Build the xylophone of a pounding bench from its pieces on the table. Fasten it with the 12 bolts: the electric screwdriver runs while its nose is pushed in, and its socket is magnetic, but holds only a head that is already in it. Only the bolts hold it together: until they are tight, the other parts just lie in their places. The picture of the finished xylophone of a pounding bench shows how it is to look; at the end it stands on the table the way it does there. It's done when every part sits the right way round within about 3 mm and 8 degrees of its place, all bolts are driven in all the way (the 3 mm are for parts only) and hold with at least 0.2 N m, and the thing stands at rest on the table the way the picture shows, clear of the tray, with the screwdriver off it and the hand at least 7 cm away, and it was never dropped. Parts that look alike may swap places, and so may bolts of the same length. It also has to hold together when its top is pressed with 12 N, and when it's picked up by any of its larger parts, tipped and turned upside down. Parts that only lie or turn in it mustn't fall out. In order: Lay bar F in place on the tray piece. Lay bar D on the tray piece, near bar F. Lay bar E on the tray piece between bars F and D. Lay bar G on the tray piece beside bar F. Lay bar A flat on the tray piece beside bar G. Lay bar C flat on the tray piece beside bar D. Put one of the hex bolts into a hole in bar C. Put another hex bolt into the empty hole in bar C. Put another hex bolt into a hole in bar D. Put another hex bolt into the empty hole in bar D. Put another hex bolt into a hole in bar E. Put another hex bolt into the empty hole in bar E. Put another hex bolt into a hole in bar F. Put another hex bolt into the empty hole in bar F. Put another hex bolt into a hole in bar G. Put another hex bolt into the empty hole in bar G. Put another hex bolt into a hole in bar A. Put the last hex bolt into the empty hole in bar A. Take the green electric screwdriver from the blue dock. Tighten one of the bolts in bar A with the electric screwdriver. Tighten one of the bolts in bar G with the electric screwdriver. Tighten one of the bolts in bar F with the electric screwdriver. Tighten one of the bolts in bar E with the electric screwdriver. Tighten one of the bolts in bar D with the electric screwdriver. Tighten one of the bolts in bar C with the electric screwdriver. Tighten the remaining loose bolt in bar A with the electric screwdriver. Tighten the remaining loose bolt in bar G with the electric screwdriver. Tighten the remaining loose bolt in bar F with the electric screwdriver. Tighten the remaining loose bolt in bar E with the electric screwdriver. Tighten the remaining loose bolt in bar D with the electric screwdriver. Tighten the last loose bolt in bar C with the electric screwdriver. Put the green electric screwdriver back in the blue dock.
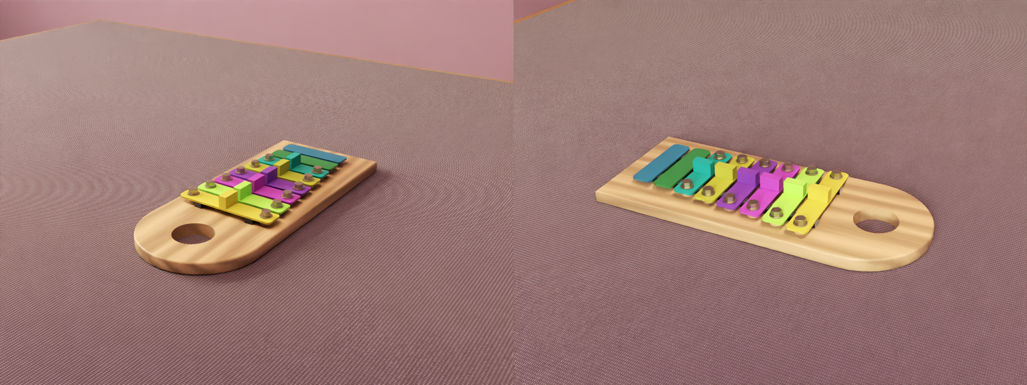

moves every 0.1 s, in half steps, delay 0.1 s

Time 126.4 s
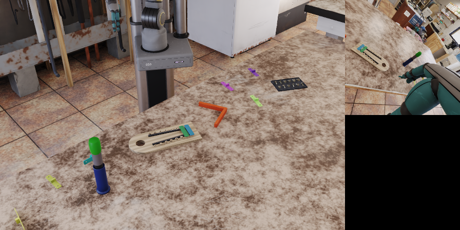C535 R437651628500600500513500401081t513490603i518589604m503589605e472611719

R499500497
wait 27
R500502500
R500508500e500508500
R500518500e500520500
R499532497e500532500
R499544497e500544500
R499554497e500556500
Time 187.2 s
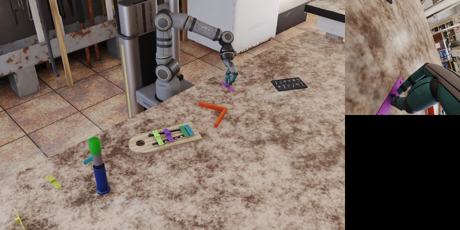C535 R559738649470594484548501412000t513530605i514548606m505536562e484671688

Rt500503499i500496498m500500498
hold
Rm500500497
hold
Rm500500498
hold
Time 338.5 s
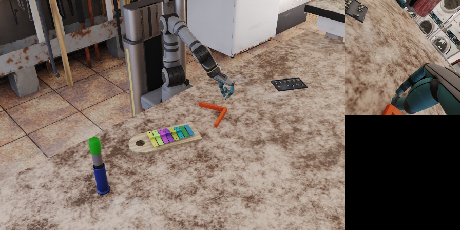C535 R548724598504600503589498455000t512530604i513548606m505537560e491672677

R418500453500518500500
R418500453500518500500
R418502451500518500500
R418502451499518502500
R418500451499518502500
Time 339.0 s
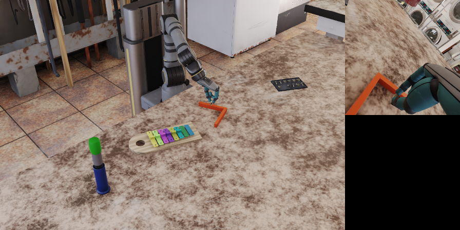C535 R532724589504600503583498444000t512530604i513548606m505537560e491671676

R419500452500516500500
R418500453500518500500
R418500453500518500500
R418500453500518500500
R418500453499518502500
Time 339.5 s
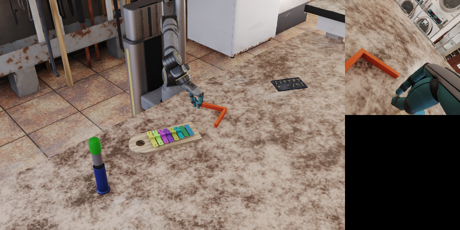C535 R517724580505600502576498435000t512530604i513548606m505537560e491671673

R418502453499518502500
R418500453501518503500
R418500453500518500500
R418500453500518500500
R419500452500518500500
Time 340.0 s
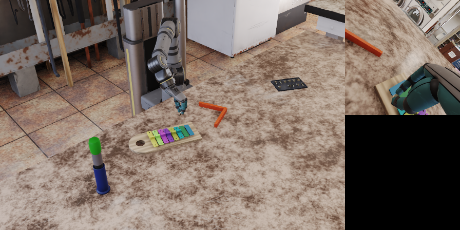C535 R498724570505600502566498425000t512530604i513548606m505537560e491671663

R419498452500518500500
R419500452500518500500
R420504455499516502500
R423510457499516502500
R427514459499516502500
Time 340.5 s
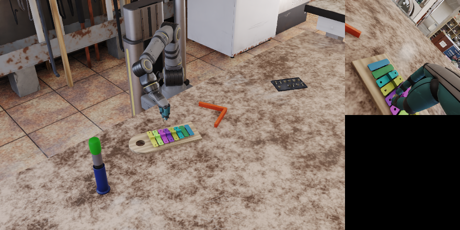C535 R484724562505600501558498419000t512530604i513548606m505537560e491673655

R435516464500514500500
R447518468500512500500
R461516476500510500500
R473514484
hold
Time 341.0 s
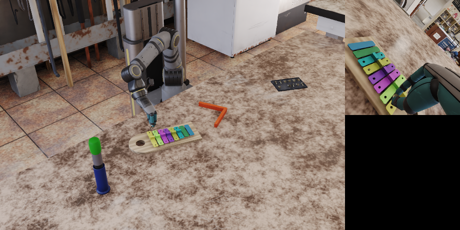C535 R471728555505600501550498414000t512530604i513548606m505537560e489676645

hold
R498500499
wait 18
R501502498
R501506498
R498510499502502501500
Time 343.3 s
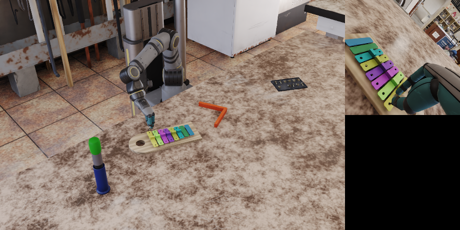C535 R471728554505600501550498413000t512530604i513548606m505537560e489676644

R498512499
R498514499
R500514500
R500512500501500503500
R500508500
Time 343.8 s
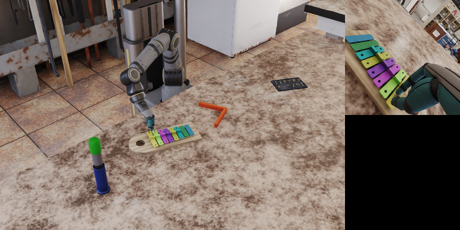C535 R470731554504600501549499413000t512530604i513548606m505537560e489677644

R503506499
hold
R504502500
hold
R502500501502500497500
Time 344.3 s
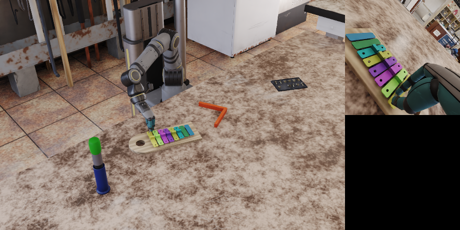C535 R471732554503600502549500413000t513530604i513547606m505537560e489677644

R502500501503500495500
R498500499508500486500
R495500497513500478500
R490500494518500469500
R488500493520500463500
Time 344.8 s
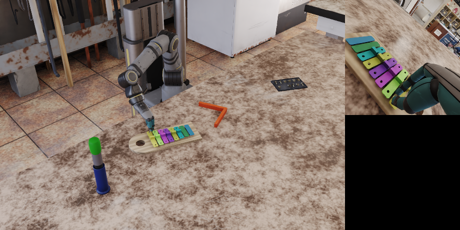C535 R471732555512599507549500413000t512530604i513547605m505537560e488678642

R488502493521500461500
R488504493521500461500
R490504494521500466500
R490506494520500467500
R491504495514500476500
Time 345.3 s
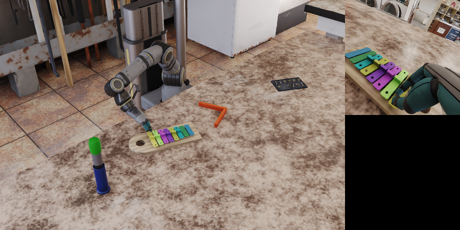C535 R469732554536591521549500413000t512530604i513547605m505537560e481685631

hold
hold
hold
hold
hold
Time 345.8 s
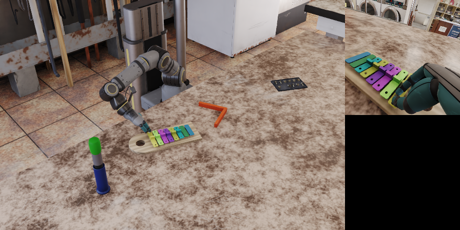C535 R468732553544586525549500413000t512530604i513547605m505537560e477690627

hold
hold
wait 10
R500502500501500494500
R498504499503500490500
R498506499505500487500
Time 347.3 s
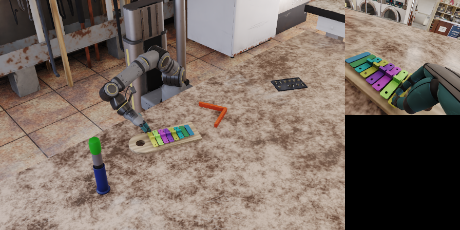C535 R468733553545586525549500413000t512530604i513547605m505537560e477690627

R499506497506500490500
R499506497505500491500
hold
R500504500
hold
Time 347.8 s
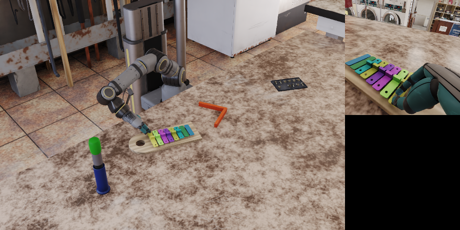C535 R468734553550582528549500413000t512530604i513547605m505537560e475693625

Rt500501500i500499500
Rt500499500i500501500
hold
Rt500498500i500502500
Rt500498500i500503500
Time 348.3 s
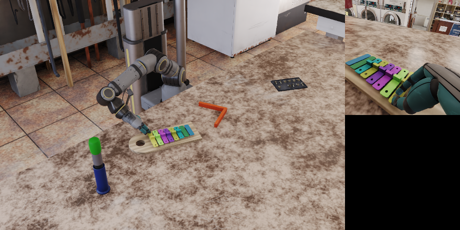C535 R468734553550582528549500413001t512529604i513548605m505537560e475693625

Rt500499500
Ri499503500m500500501
Rt500499500
Ri500501500m500500501
Rm500500501
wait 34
R501494498
R501488498
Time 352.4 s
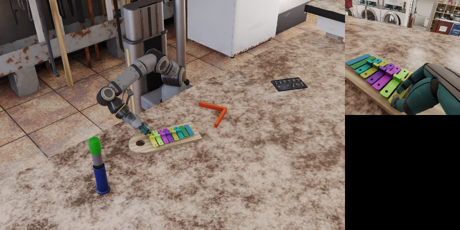C535 R468734553550582528549500413004t512528604i513552605m505537562e475693625

R507480500
R517472503499500502500
R538468506498496503500
R560470508497494505500
R589476511496490507500
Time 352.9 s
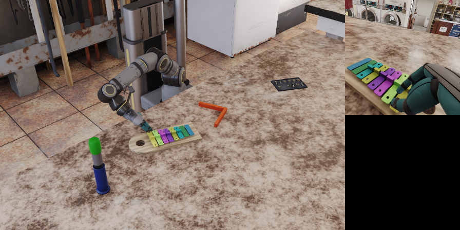C535 R470730553550582528550499413004t512528604i513552605m505537562e476691626

R611482513495488509500
R626488515494486510500
R632490516494486510500
R636492518494484510500
R638492519494484510500
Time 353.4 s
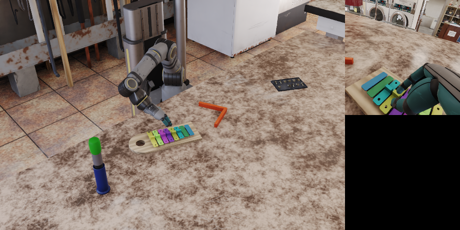C535 R494726556542586528557500418004t512528604i513552605m505537562e488681636

R638492519491484511500
R636492518491486511500
R637492517492486509500
R635492516492486509500
R637492517490484508500
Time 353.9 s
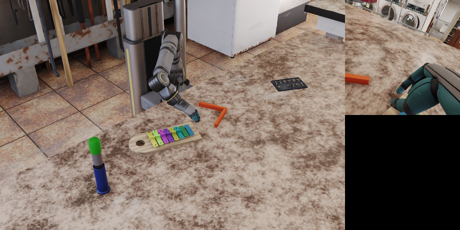C535 R519725560533590528565500424004t512528604i513552605m505537562e495677642

R636490518490484508500
R634492524490484508500
R632492532490484508500
R624494546489484510500
R615494562488484509500
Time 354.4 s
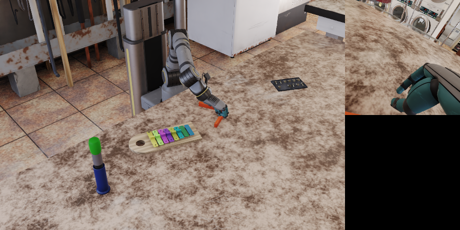C535 R546724564524594525573500432004t512528604i513552605m505537562e501677645

R607496578488482509500
R600498590488482509500
R598498598487480511500
R596498601485480510500
R594498603486480508500
